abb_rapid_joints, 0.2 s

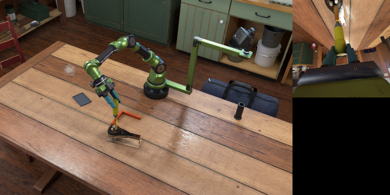R joints 35 39 38 62 -16 106 -128, 495 14 279, 0 65 -76, -100 0 0, 35. Camera 1486 705 1348, -67 -35 -65, -49 87 3
MoveAbsJ [34.6,38.9,37.7,62.0,-16.3,106.3,-128.0], vmax, fine, tool0;
g_MoveTo 34.6;

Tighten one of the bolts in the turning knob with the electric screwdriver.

MoveAbsJ [34.4,39.0,37.7,61.3,-16.9,107.4,-128.1], vmax, fine, tool0;
g_MoveTo 24.9;
